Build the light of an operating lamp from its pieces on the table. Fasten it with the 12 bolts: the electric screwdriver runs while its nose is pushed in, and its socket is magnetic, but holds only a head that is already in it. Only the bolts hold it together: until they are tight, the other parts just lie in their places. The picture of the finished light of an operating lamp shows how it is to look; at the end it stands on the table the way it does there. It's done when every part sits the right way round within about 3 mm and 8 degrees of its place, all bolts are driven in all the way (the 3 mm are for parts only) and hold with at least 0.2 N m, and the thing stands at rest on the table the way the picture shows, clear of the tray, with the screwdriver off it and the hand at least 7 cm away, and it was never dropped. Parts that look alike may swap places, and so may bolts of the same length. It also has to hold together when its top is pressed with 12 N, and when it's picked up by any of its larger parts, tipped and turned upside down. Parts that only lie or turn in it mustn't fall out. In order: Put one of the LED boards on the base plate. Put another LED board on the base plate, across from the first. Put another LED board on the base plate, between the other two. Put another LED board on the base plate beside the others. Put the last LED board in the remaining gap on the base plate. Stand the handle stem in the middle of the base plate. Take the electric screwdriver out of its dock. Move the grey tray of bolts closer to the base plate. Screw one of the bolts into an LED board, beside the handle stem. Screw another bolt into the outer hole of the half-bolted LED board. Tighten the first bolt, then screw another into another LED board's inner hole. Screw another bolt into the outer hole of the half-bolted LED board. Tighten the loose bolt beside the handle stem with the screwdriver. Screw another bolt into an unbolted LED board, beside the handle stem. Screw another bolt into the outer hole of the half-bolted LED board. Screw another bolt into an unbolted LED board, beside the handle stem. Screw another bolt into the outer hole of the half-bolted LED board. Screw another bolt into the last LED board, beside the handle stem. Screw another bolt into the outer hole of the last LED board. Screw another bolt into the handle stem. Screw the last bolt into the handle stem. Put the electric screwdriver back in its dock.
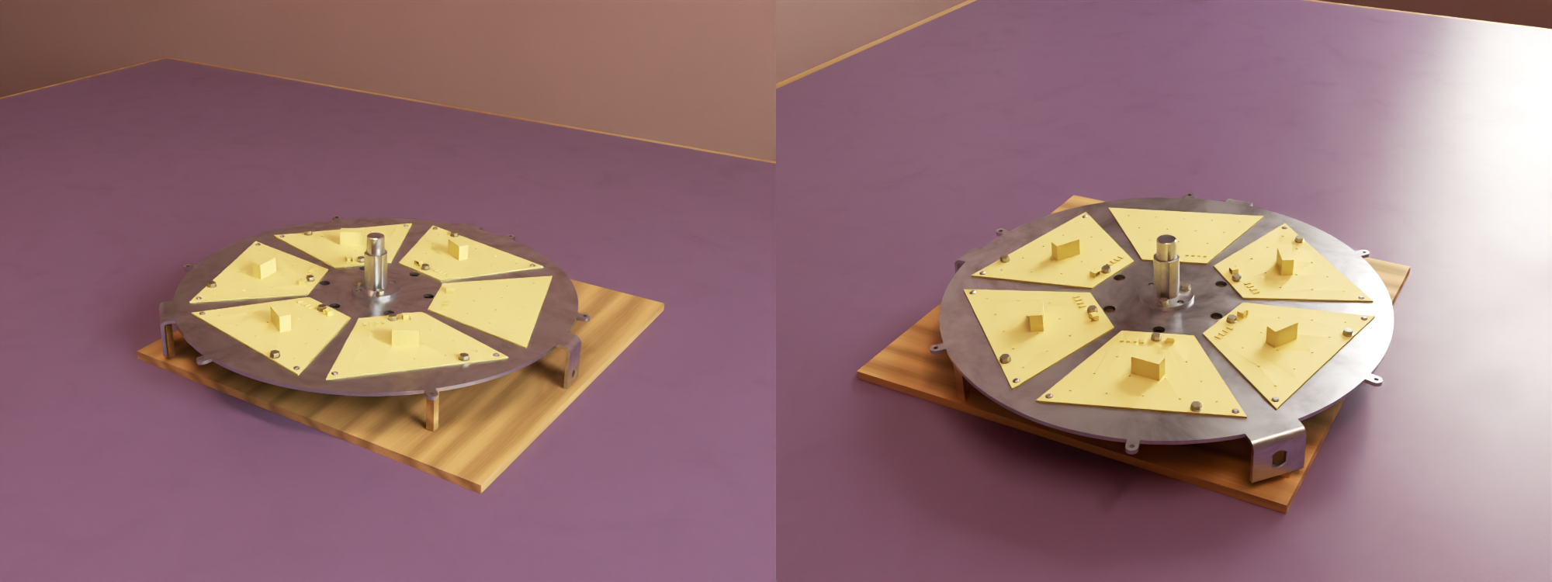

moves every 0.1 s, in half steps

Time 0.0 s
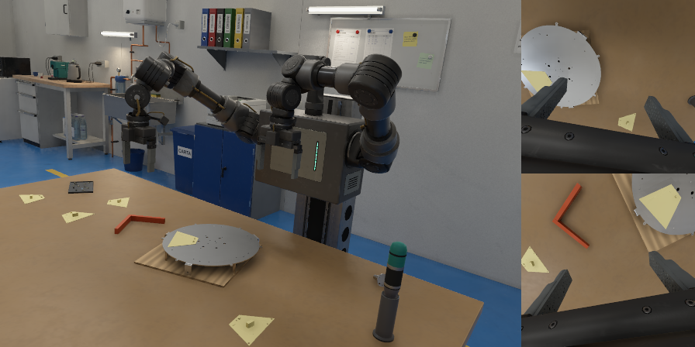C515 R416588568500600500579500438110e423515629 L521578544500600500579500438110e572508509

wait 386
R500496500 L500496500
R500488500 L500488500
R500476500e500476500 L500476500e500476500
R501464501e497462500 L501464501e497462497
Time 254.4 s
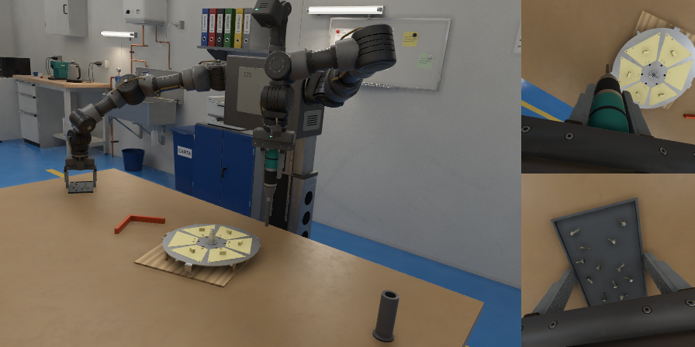C515 R322647685500600501594500535096e371541699 L517578537500600500403500523036e573489526

hold
hold
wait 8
R500492500
R500480500
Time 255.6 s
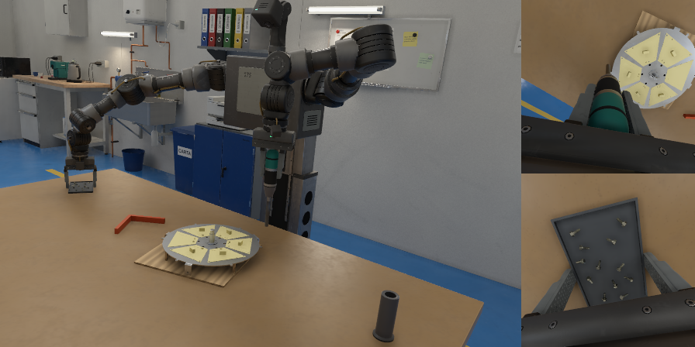C515 R322647685500600501594500535096e371541700 L516579537500600500403500523036e573489526

R500458500
R500436500
R510418496
R526418487
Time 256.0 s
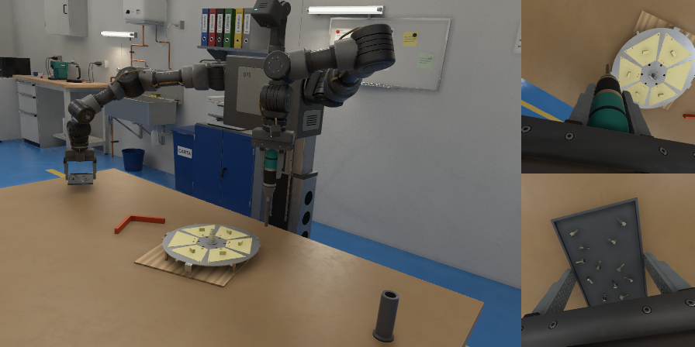C515 R322636684500600501594500535096e370533705 L516578537500600500403500523036e573488526

R548438472
R572468457e502468537
R589488449
R597496445
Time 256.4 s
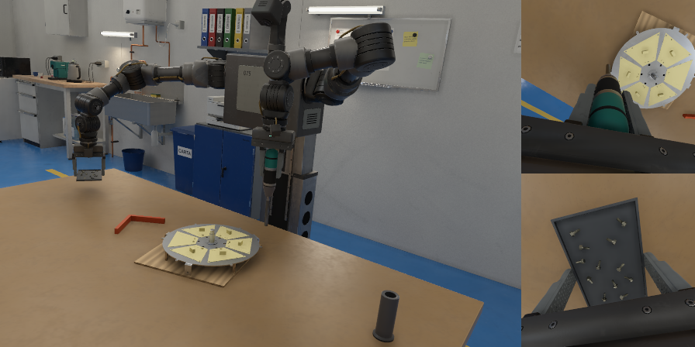C515 R336631676500600501594500535096e371526712 L516578537500600500403500523036e573488526

R599498445
R600498442e497498494
R600498442
R598498444
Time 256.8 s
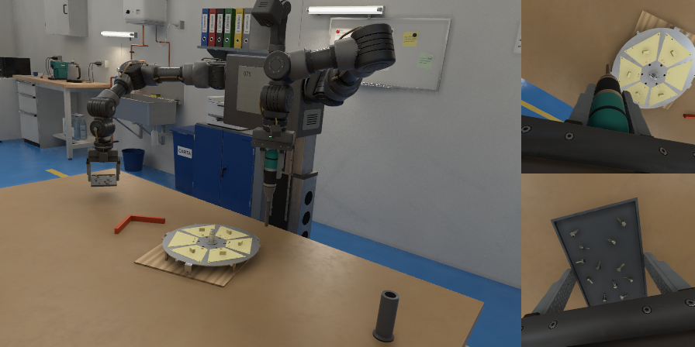C515 R355632665499600501594500535096e371526712 L516578537500600500403500523036e573488526

R600498442
R598500444e493506457
R598500444 Le503502503
R597498445
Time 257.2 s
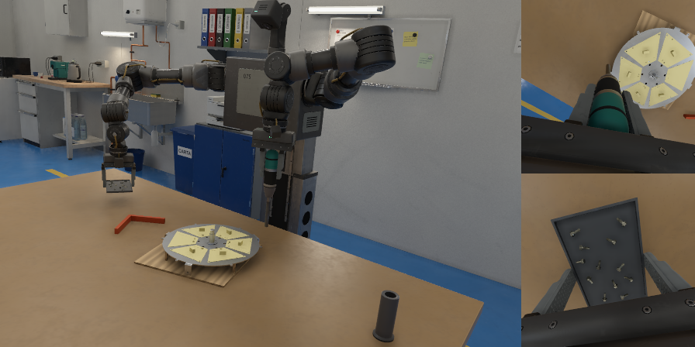C515 R374633654499600501594500535096e369528705 L516578537500600500403500523036e574489527

R598494444
R597500445
R594500445
R597500445
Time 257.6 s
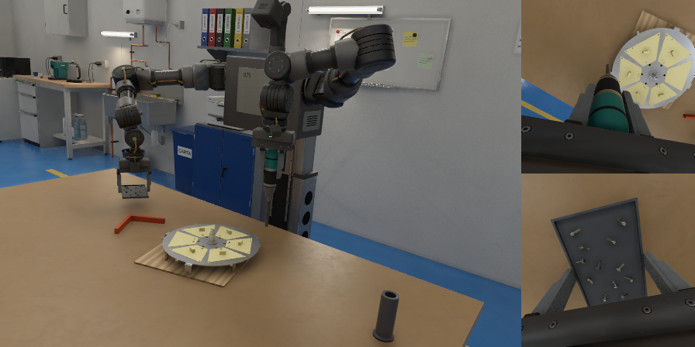C515 R392634643500600501594500535096e370531691 L516579537500600500403500523036e573489526

R591506448
R581518455
R558530468
R532536484e514528462
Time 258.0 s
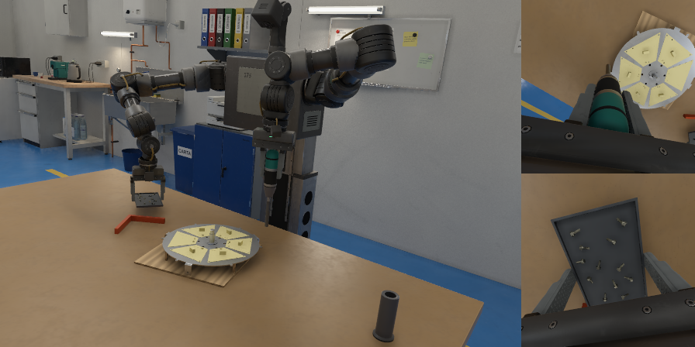C515 R406639635500600501594500535096e373537676 L517579537500600500403500523036e573489526

R509536497
R500534503
R501528501
R501516501
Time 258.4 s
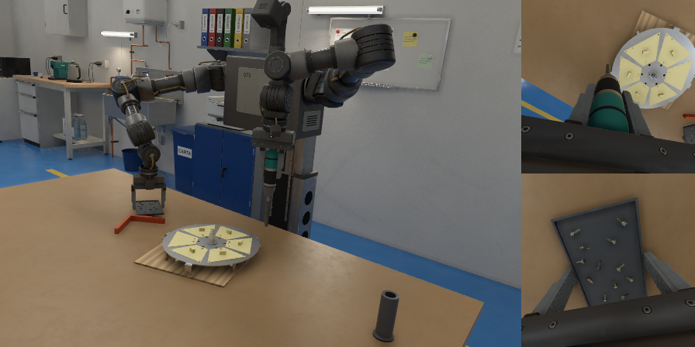C515 R407647635500600501594500535096e374542674 L516578537500600500403500523036e573489526

R503506500
hold
hold
hold
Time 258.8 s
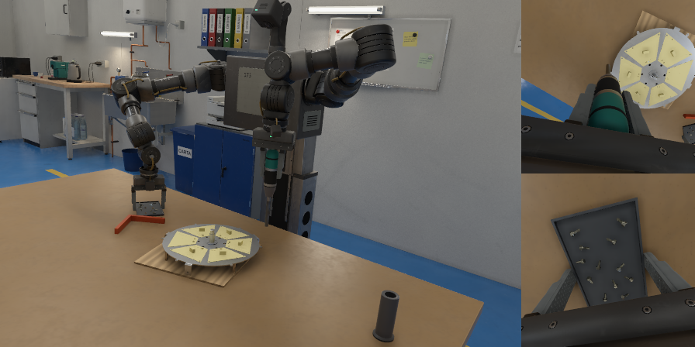C515 R407647635500600501594500535096e374543674 L516579537500600500403500523036e573489526

hold
hold
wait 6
R501504501500500500514
hold
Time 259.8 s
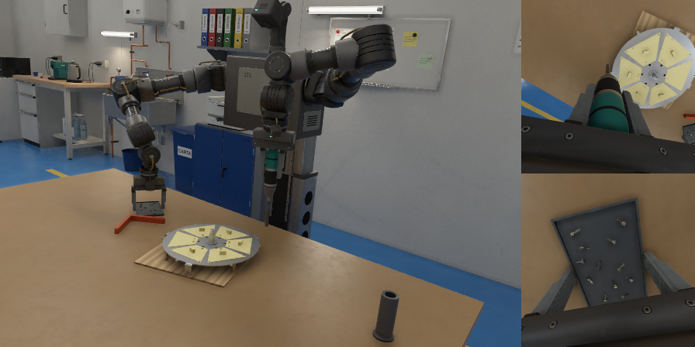C515 R407647635500600501594500535096e374543674 L517578537500600500403500523036e573489526

hold
hold
R499500501
hold
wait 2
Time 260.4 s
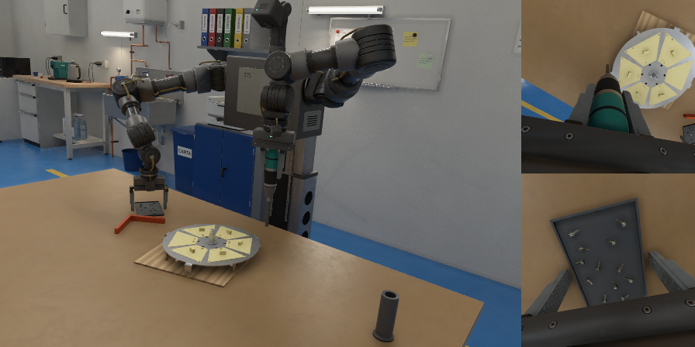C515 R407647635500600501594500535110e374543674 L517578537500600500403500523036e573489526

hold
R500500500
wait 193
R500490500
R501468501
R501454501500496500496
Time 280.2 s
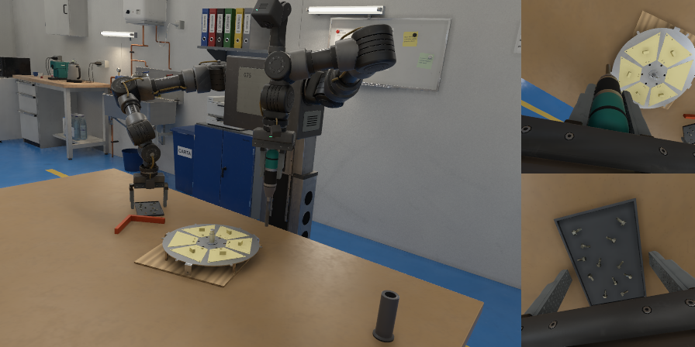C515 R407644635500600501594500535110e374542674 L516579537500600500403500523036e573489526

R501458501500488500500
R500472503500482500500e496474498
R498486504500476500496
R498494504500474500500
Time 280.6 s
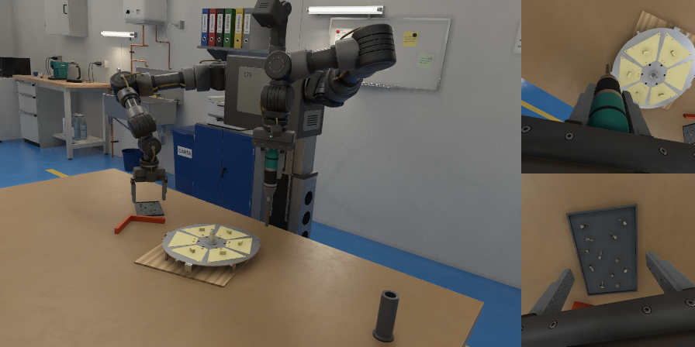C515 R407639635500600501588500547102e373537674 L517578537500600500403500523036e573488526

R500500503500474500496
R499498501500476500500
R500498503500476500496
R500498503500468500500
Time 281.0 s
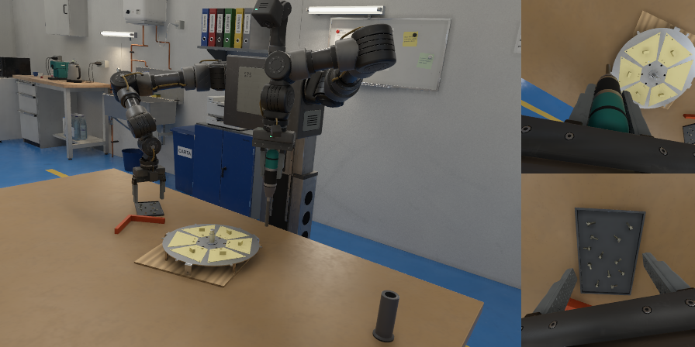C515 R407638636500600501579500562094e373536674 L517579537500600500403500523036e573488526

R500498506500454500496
R497496506500438500500
R497494508500422500496e497486500
R498494507500414500500
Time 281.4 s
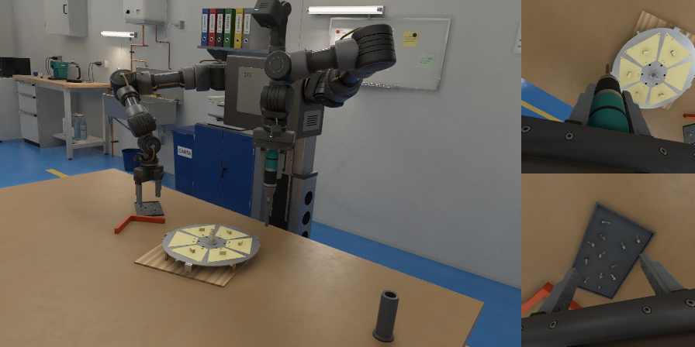C515 R406638637500600501545500589086e372535675 L517579537500600500403500523036e573488526

R498494507500408500496
R498494507500408500500
R497494508500408500496e497484503
R498494510500410500500
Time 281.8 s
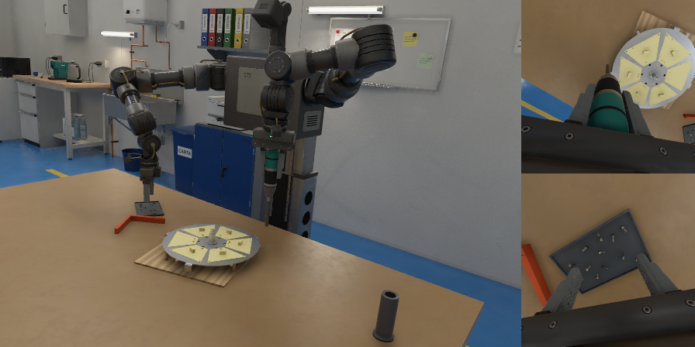C515 R406637638500600501484499599078e372533675 L517578537500600500403500523036e573489526

R500494508500410500496
R500494508500410500500
R498494507499410499496e497486503
R498494510499410499500
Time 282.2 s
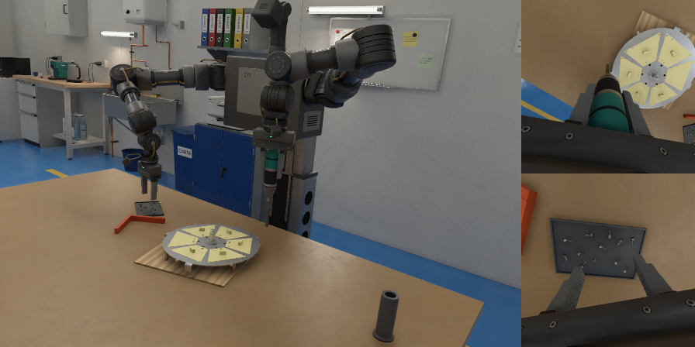C515 R406636639500600500436500577070e371530676 L517579537500600500403500523036e573489526

R497494508500410500496e498502516
R498492507500410500500
R498496507500410500496
R498498510500410500500
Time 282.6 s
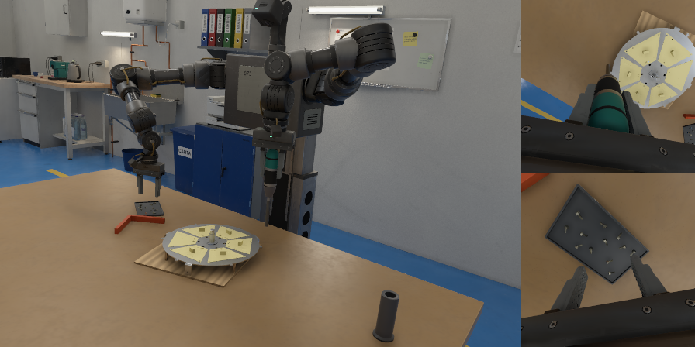C515 R405635641500600500402500519062e371530678 L517579537500600500403500523036e573488526

R497494508500410500496
R498492510500408500500
R498494510500410500496
R498494510500408500500e497502514
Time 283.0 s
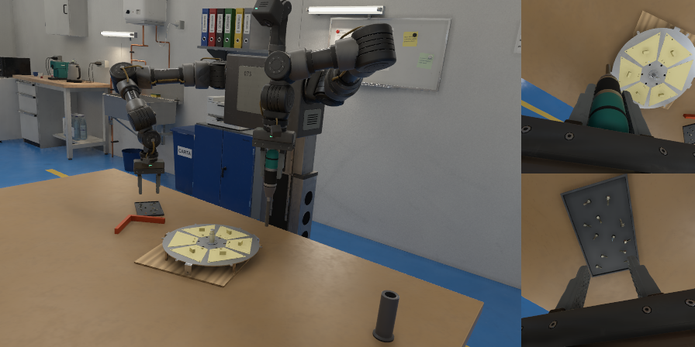C515 R405633643500600501409500459054e371529679 L517578537500600500403500523036e573488526

R497494508500410500496
R500494508500410500500
R498494507500410500496
R500504508500416500500
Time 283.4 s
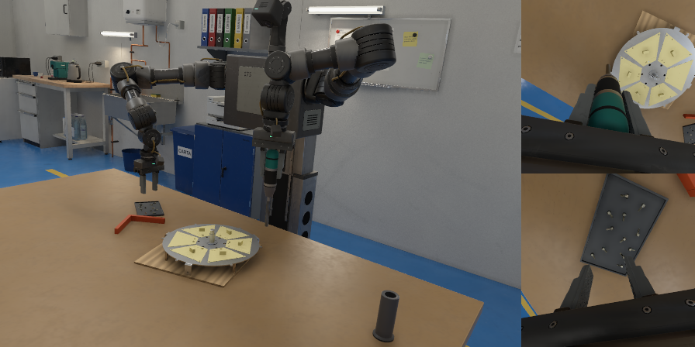C515 R404633644500600501442500418046e370529681 L517578537500600500403500523036e573488526

R498524507500426500496
R500542506500444500500
R499548501500472500496
R500540500
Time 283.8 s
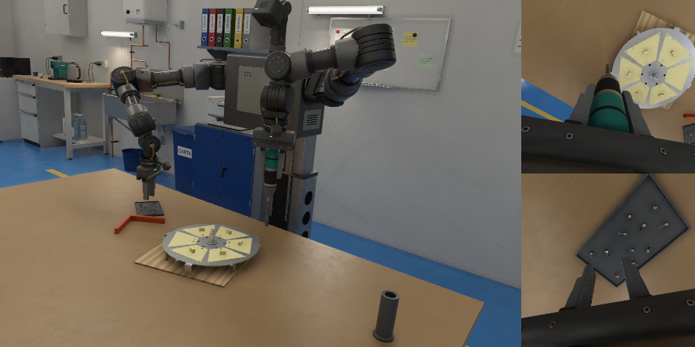C515 R404640645500600501478501403038e371533681 L517578537500600500403500523036e573488526

R499522501500500500496
hold
R500500503500500500496
R501500501
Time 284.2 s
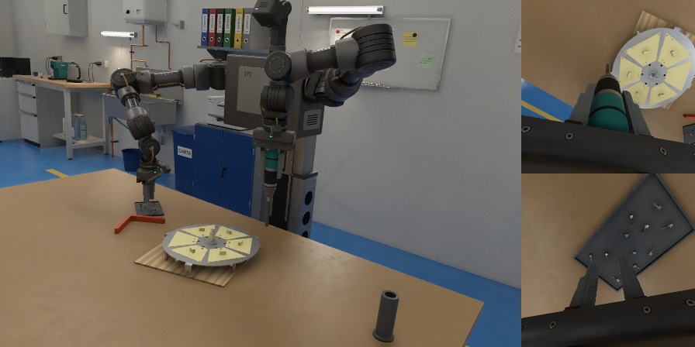C515 R404642645500600501478501403030e371535681 L517578537500600500403500523036e573488526

R501500501500500500496
hold
R500498500500500500496
hold
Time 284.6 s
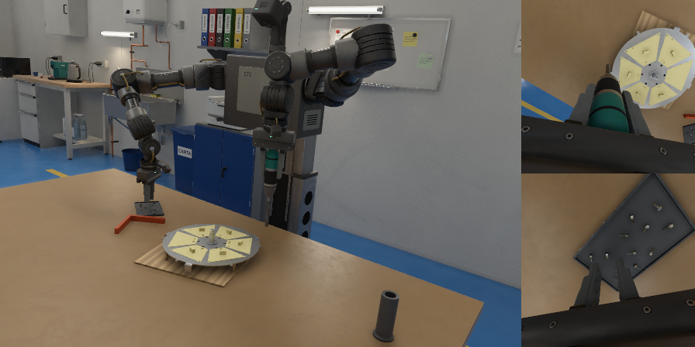C515 R404642645500600501478501403022e371535681 L517579537500600500403500523036e573488526

R500500500500500500496
hold
R500500500500500500496
hold
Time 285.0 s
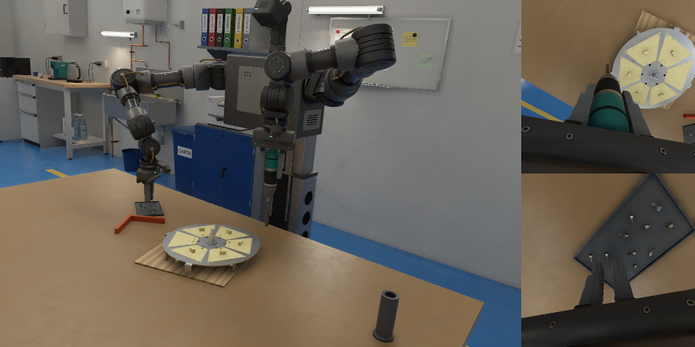C515 R404642645500600501478501403014e371535681 L517579537500600500403500523036e573488526

R500500500500500500496
R501500501
hold
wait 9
R500510500
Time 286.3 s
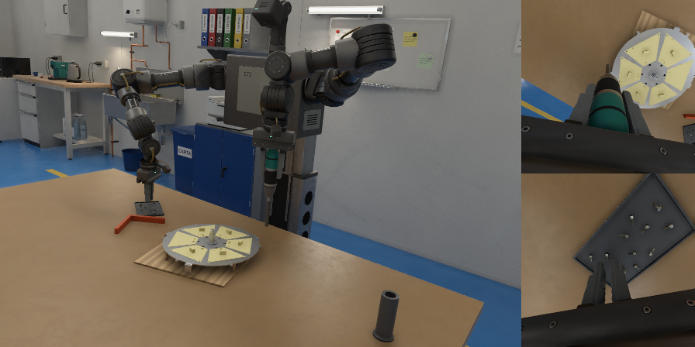C515 R404642645500600501478501403010e371535680 L517579537500600500403500523036e573488526

R499522499
R499528499
R499524499e503510494
R500514500
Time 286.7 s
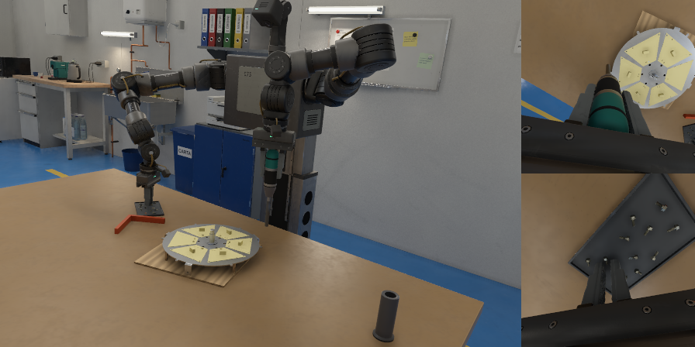C515 R404646645500600501478501403010e372538680 L517578537500600500403500523036e573488526

hold
hold
hold
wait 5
R500504500500500500491
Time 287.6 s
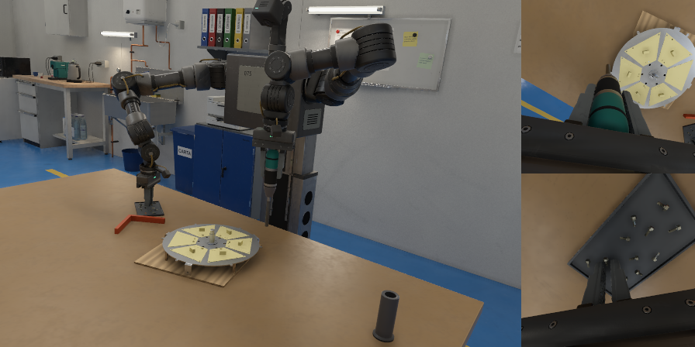C515 R404647645500600501478501402009e372537679 L517578537500600500403500523036e573488526

hold
hold
hold
hold
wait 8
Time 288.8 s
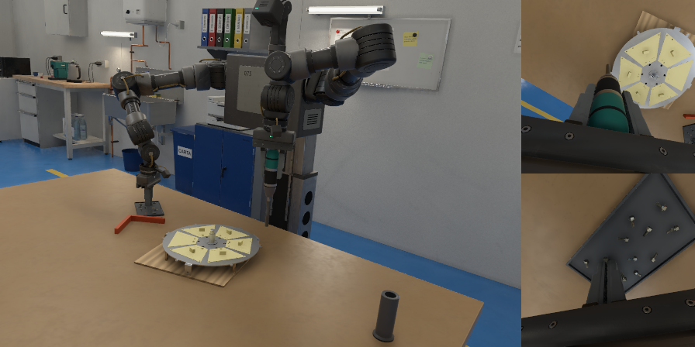C515 R404647644500600501478500402002e372537679 L517579537500600500403500523036e573488526

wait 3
R501494504 L490496507
R501474504 L471496516
R509452495499506496500 L445496529500504500500
R525436480495516486500 L422496543500510500500
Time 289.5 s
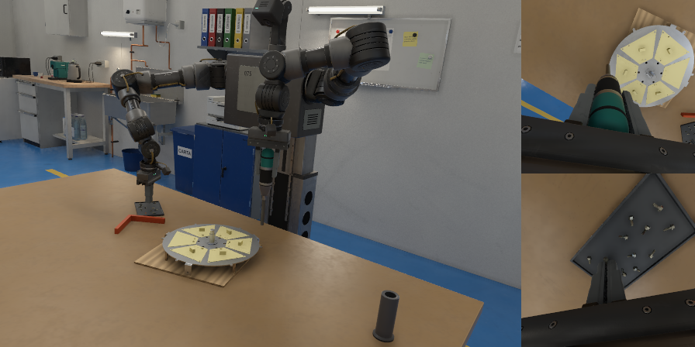C515 R405642644501600500477501403002e371535680 L512578539500600500403500523036e567487526

R545440460491528476500 L408496551499514501500
R566458438486538464500 L402496553499516501500e390488518
R579474421480542455500 L399496556500514500500
R579482409473540451500 L398494555501514501500
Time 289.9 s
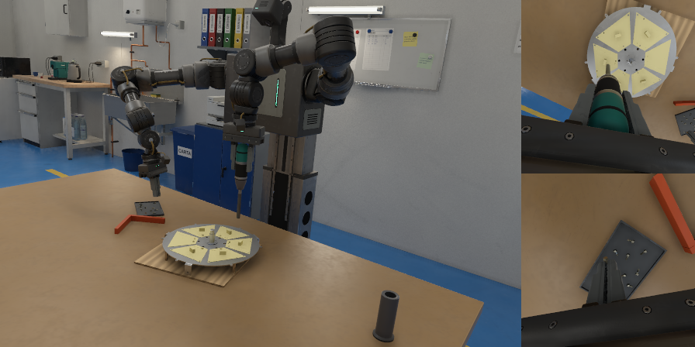C515 R416633633521597490455500411002e371533683 L493578549500600500406500533036e546486529

R574482403468536451500e503540530 L399494556501512501500
R567482399463534449500 L398496555499512501500
R559480396459532451500 L398496555499512501500e396494550
R549476388454532450500 L396496556500514500500
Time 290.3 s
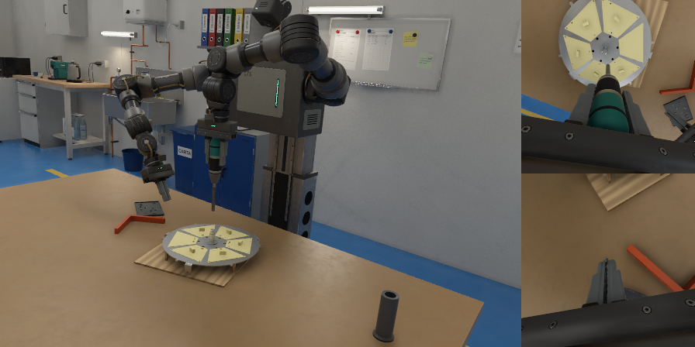C515 R428630617543584466438500422002e372542688 L476578559500600500408500540036e525486537

R535474385448534450500 L398494558501514501500
R521472385442534450500 L400496558501514501500
R512474390442534453500 L401496555500512503500
R510480397447530461500 L404498552499512501500
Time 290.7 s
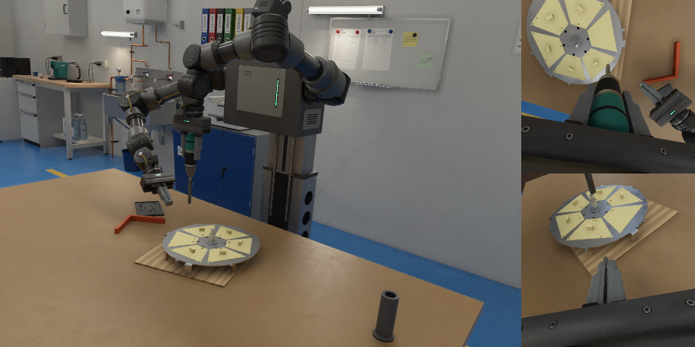C515 R435625594554550432422500437002e378559691 L455577570500600501412499548036e507487549

R516490414460522472500 L415496547499512501500
R520500437 L435496536
R517506462490506495500 L460496521499504501500
R510504482 L483498508
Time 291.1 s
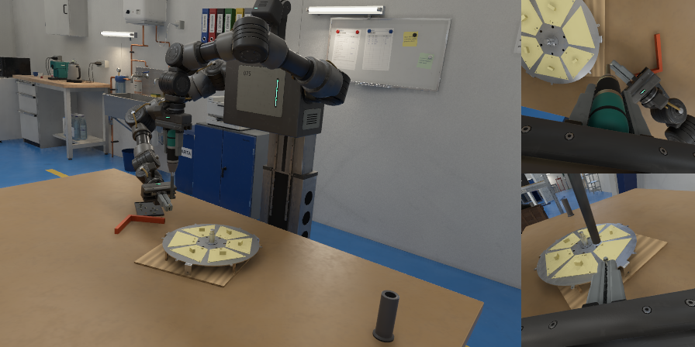C515 R438624579551524418415500447002e385571686 L439577579499600500416500554036e496488560

R506502495
hold
hold
hold
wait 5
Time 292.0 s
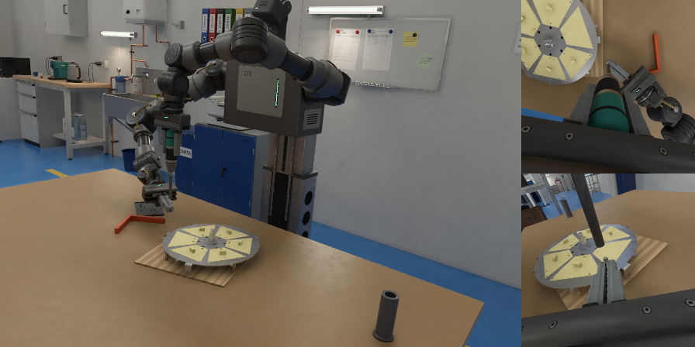C515 R439624578551523417415500448002e386572685 L439577579499600499416499554036e495488560

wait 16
R500496500 L501496501500496500500
R498486504 L501498501500486500500
R496478507 L501498501500474500500e500500500
R497476506 L500498500500460500500
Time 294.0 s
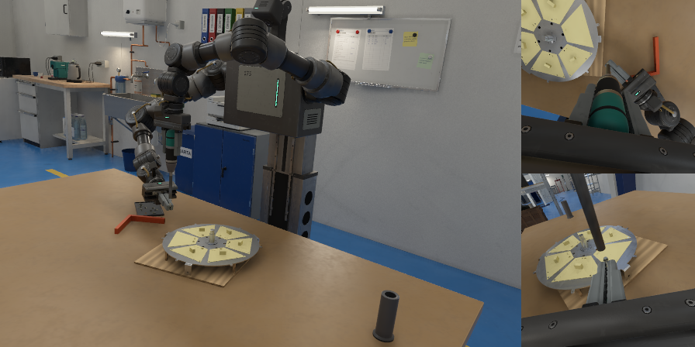C515 R438623578551523417415500448002e385571686 L439577579499600499413499549036e495489560

R500480503 L500496500500454500500
R500484500e492486497 L501498501500454500500
R500490500 L501498501500470500500
R501494499 L500498500500504500500
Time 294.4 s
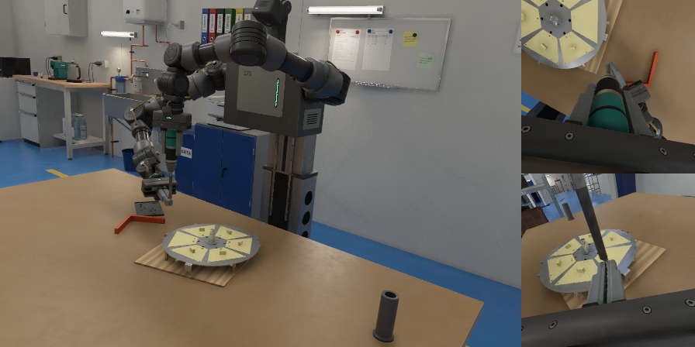C515 R438619579551523417415500448002e383568686 L439578579499600499402499520036e495490560

L500496500500536500500
R500496500 L501496501500556500500
R500496500 L501496501500564500500
R503498500 L501498501500568500500
